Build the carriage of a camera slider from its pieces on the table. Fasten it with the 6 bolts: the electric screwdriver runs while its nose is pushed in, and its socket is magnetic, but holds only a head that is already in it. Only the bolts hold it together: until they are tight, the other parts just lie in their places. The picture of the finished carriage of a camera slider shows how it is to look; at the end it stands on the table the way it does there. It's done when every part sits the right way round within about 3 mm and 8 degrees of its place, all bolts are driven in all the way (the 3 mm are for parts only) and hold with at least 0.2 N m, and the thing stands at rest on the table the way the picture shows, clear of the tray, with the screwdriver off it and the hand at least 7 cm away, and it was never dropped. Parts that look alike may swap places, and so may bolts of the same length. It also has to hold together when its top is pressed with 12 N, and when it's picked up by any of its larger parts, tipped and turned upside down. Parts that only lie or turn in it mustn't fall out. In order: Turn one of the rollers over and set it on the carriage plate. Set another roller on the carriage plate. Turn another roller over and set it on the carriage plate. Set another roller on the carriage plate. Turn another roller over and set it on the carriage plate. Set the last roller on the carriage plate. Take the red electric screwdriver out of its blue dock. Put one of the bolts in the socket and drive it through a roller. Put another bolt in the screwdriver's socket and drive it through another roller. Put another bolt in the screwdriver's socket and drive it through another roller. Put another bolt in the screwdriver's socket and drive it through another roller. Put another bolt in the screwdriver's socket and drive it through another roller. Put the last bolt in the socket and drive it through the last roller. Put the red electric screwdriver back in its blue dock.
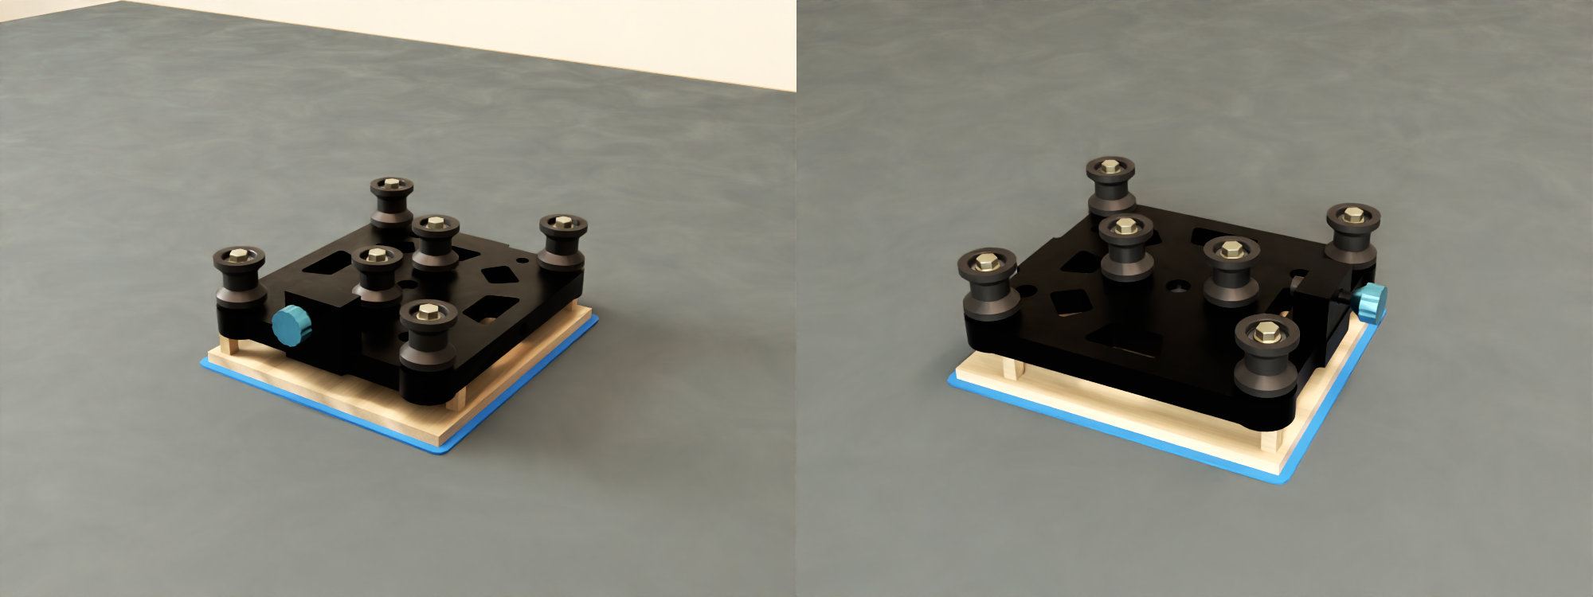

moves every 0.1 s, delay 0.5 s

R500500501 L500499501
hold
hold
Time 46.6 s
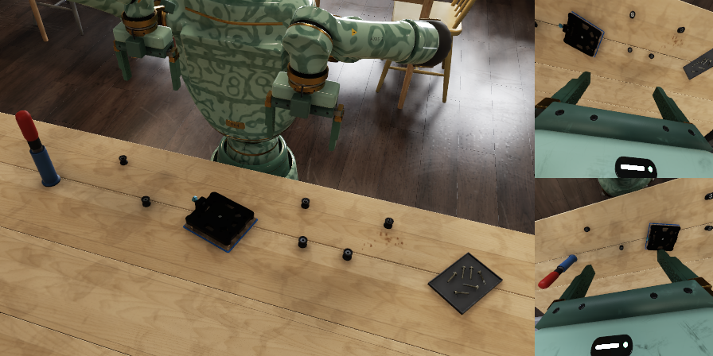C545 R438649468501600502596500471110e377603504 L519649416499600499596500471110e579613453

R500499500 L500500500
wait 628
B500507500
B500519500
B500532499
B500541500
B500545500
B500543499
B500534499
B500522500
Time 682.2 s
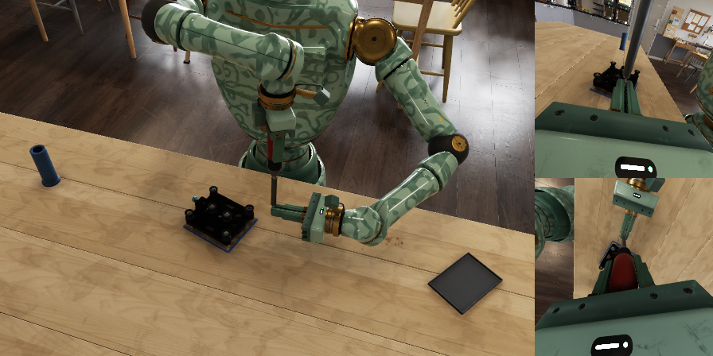C545 R507664427502600500523500403034e450612470 L505709428405510529529500596002e611684457

R500500501499520500500
R499499501500520500500 L500500501
R499499501500520500500
R500499501500520500500
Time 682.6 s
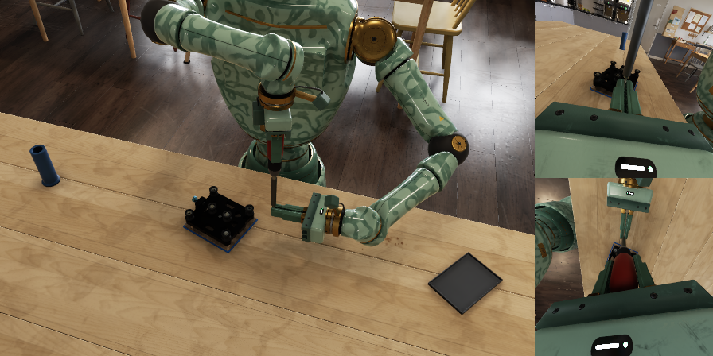C545 R507664427502600500505500400034e449612470 L505709428405511529529500596002e611684457

R500499500500520501500e500504498
R500499500500520501500 Le500497498
R500499501500520500500
R500500501500519500500
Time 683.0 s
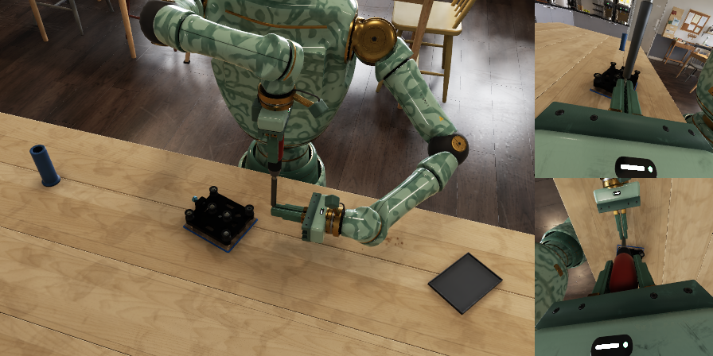C545 R508664427502600500475500403034e449613470 L505708428405510529529500596002e611684457

R500498500500518500500
R500498501500512500500
R500499501
hold
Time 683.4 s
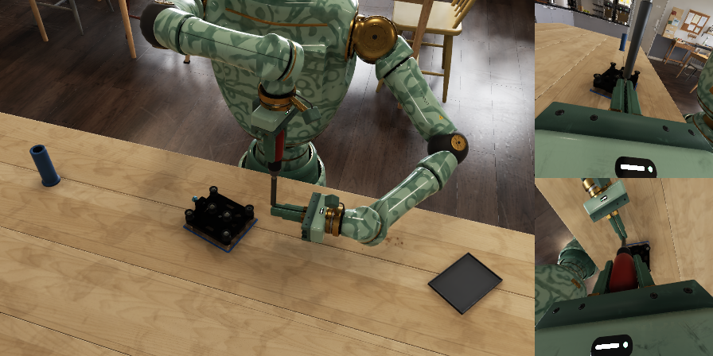C545 R508664427501600500448500415034e449614469 L505708428405510529529500596002e611683457

hold
hold
hold
hold
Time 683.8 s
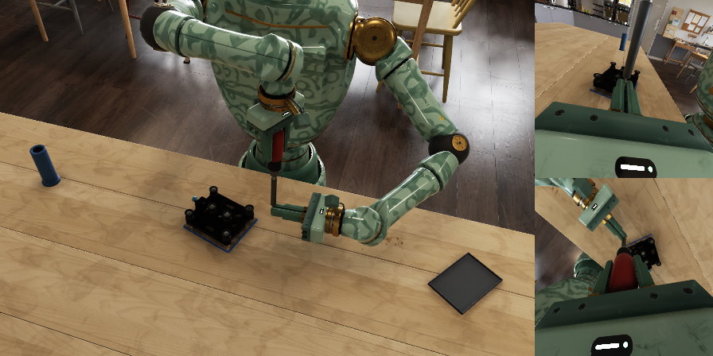C545 R508664427501600500428501430034e449615469 L505708428405510529529500596002e611683457

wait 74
L500499501500500500514
hold
hold
hold
hold
R496498503 L506500499
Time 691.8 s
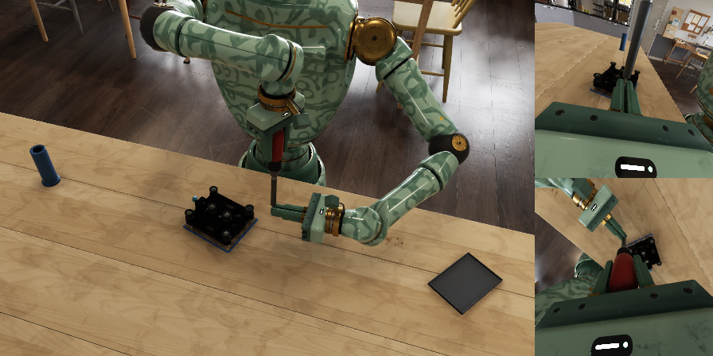C545 R508664427501600499428501430034e449615469 L505709428405510529529500596002e611683457

R489498505500499500500 L514499497
R485498507500494500500 L524498494498500497506
R485498509500488500500 L533498491497500492507
R489498509500484500500 L538498490496500487500
R492499508500482500500 L539499491495501484505
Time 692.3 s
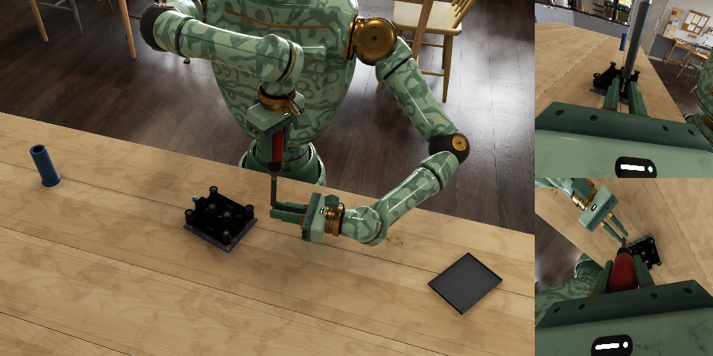C545 R508664427501600499428500430034e449615469 L505708428405510529529500596016e612683457

R494500507500482501500 L538499493494501482500
R495500507500482501500 L538499493494501482500
R496499507500482500500 L532499494495501485500
R495499507500482500500 L523500495496500489500
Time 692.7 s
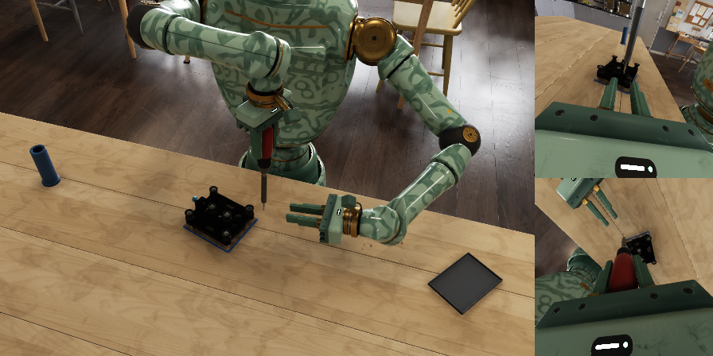C545 R502664429501600499437500422034e442615470 L517708425406518528529500596023e617678459

R494500507500483500500 L513500498497500494500
R494500507500483500500 L505500500499500497504
R495500507500483500500
R495499506501482500500 L500499500500500500497
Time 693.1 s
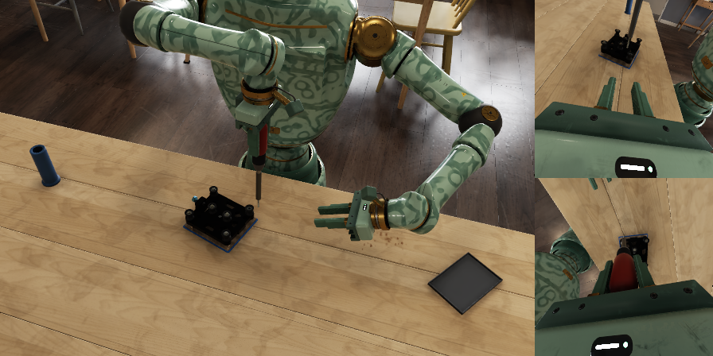C545 R499665432501600499460500408034e438614471 L534708421414543527530500595028e625666460

R494499506501482500500
R494500507500482500500
R495504506499484500500
R496510505500486500500
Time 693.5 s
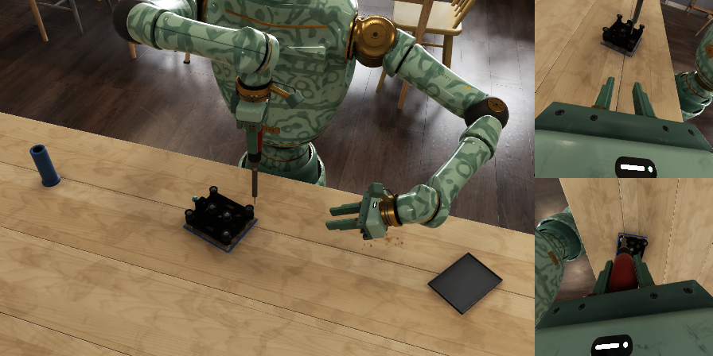C545 R497665435501600499485500401034e435613472 L539709420418551525529500596032e628662462

R497513504501491500500
R499512502500496500500
R500507501
R500503501
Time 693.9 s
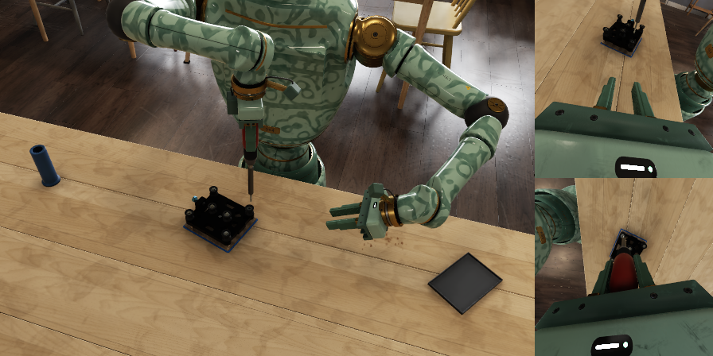C545 R494666438501600500512500401034e431612473 L539709420418551525529500596030e628662462

hold
hold
hold
hold
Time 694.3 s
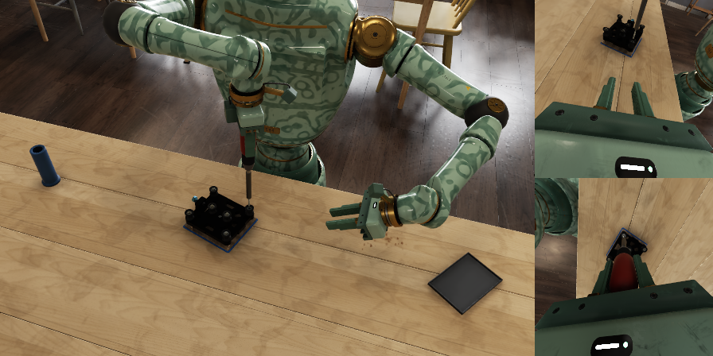C545 R493671439501600500523500403034e429615473 L539709420418551525529500596030e628662462

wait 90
R500500501
R500502501
R500503501
R500502501
R500501502
R500501501
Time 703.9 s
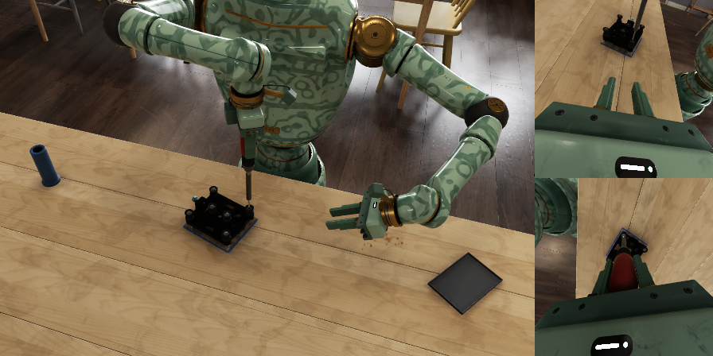C545 R493672439501600500523500403034e429616473 L539709420418551525529500596030e628662462

R500501501
R500502501
R500503501
R500504501
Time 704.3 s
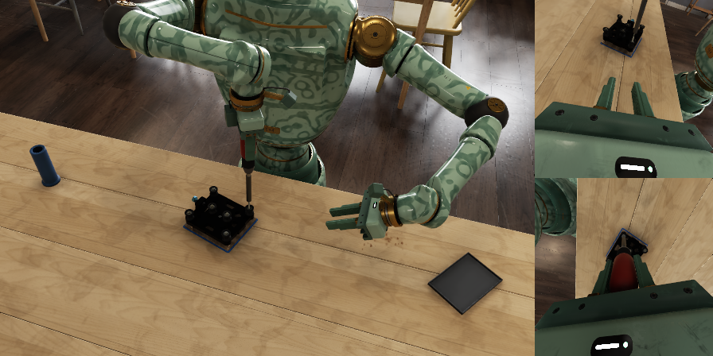C545 R493673439501600500523500403034e429616472 L539709420418551525529500596030e628662462

R501504501
R501503500500499500500
R500503500
R500504501
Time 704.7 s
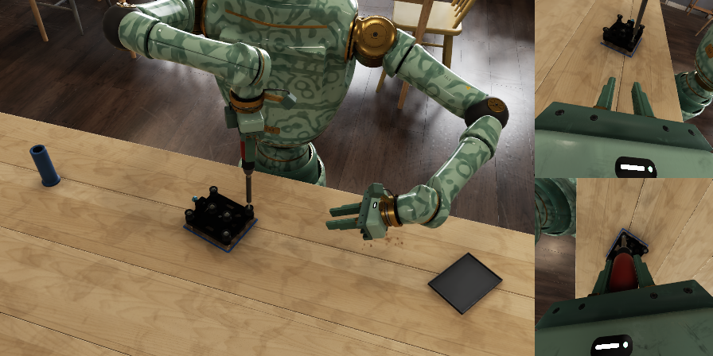C545 R493675439501600500523500403034e429617472 L539709420418551525529500596030e628662462

R500504501
R500502500
R500501500
R500501501
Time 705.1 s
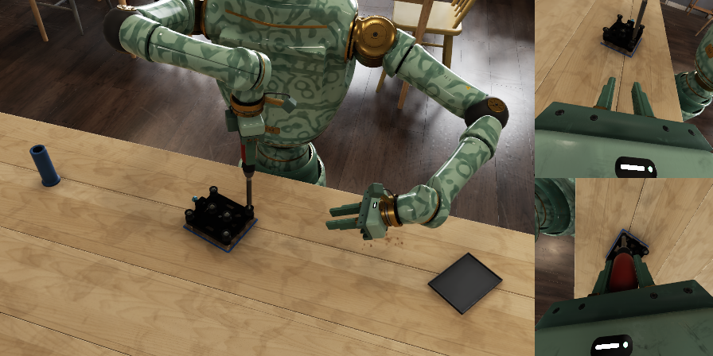C545 R493677439501600500523500403034e429618472 L539709420418551525529500596030e628662462

R500501501
R500499500
hold
hold
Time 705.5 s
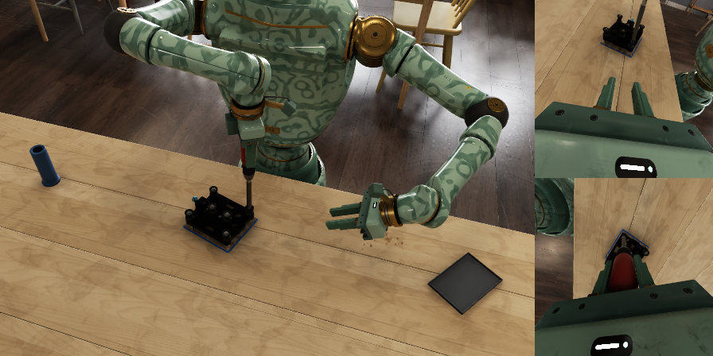C545 R493679439501600500524500403034e429619471 L539709420418551525529500596030e628662462

hold
hold
R500499501
hold
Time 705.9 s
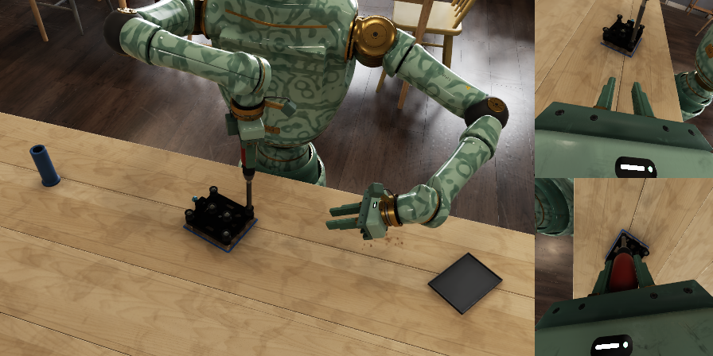C545 R493679439501600500523500403034e429620471 L539709420418551525529500596030e628662462

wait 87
R501499501
hold
R501499501
hold
hold
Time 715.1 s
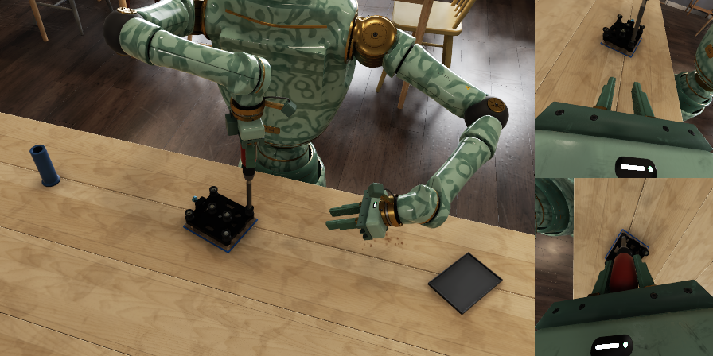C545 R493679439501600500524500403034e429620471 L539709420418551525529500596030e628662462

hold
hold
R499498500
hold
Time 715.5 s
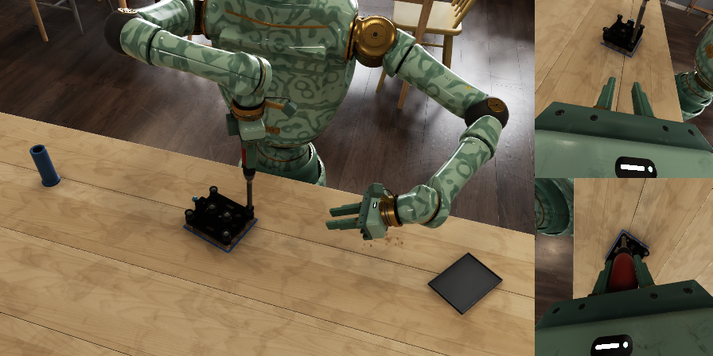C545 R493679439501600500524500403034e429620471 L539709420418551525529500596030e628662462

R500499501
hold
hold
R500499501
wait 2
